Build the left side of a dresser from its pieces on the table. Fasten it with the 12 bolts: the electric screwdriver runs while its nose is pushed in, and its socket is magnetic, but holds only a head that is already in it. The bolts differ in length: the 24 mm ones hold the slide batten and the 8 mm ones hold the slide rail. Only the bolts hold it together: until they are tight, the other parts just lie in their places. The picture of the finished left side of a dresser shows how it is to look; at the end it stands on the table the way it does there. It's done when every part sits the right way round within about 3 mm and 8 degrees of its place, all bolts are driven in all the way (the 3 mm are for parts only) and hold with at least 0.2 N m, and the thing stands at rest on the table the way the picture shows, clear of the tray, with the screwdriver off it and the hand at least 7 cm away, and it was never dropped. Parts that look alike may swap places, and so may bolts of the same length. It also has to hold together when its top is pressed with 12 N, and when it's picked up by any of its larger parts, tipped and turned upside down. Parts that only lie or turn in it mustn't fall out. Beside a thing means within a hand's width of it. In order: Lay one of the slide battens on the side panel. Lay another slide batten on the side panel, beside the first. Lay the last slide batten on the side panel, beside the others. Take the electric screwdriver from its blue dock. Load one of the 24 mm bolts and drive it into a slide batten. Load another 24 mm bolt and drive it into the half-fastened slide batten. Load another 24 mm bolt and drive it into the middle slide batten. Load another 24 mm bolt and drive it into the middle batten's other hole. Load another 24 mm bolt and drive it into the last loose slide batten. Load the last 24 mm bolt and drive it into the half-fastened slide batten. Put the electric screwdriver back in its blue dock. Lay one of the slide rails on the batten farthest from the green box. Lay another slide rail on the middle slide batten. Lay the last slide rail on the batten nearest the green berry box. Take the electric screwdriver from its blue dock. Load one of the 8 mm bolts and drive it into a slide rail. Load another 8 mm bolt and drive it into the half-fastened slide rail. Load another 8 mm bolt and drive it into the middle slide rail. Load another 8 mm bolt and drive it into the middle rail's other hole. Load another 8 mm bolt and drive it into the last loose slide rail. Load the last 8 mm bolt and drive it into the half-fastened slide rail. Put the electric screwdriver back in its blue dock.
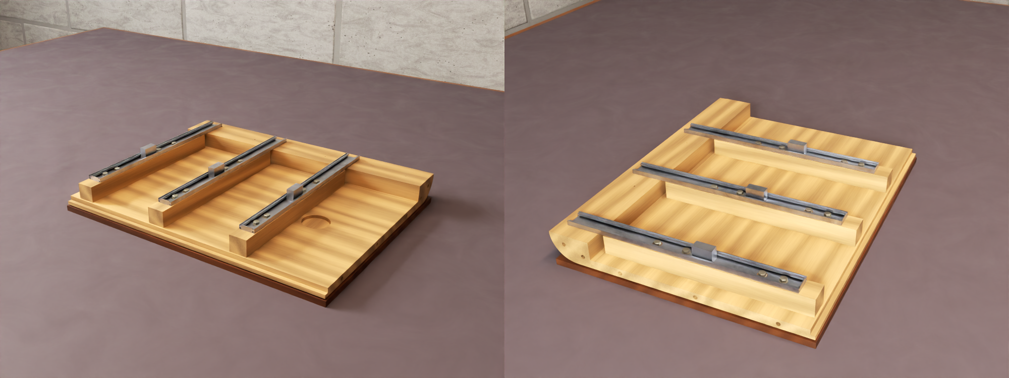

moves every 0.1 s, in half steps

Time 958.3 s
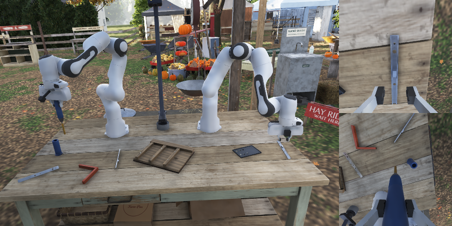C523 R328612567501600499405501531032e401538659 L672688567501600499599499489036e616554627

R403504543500512500500
R407520542500512500500
R425552536502510500500
R447578524502508502500
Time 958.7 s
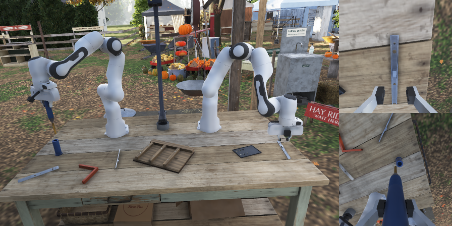C523 R306616577501600499408502540032e394536654 L672688567501600499599499489036e616554627

R475600511
R492606503
R500602498
R502590498
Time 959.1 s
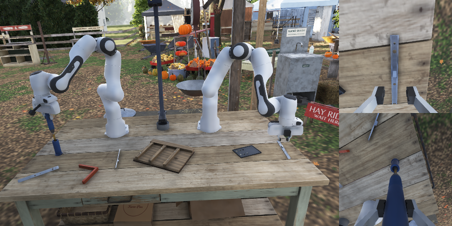C523 R303638578501600500409501541032e386535647 L671688567501600499599499489036e616554627

R504568498
R504546498
R502526498
R502518498
